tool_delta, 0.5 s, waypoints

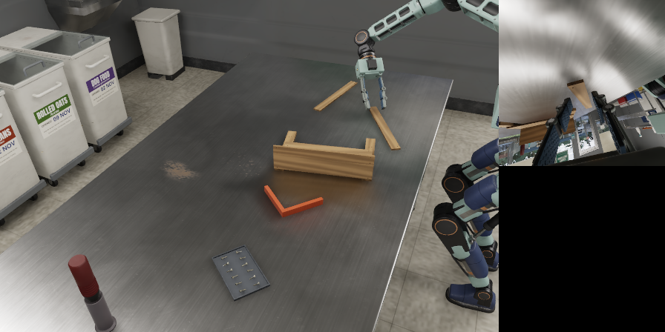R 434 824 1477, 3 61 -79, 100 0 4, 47. Base. Camera 859, -4 59 80, 100 6 0

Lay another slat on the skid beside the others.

R426500575500551500501 B500500500
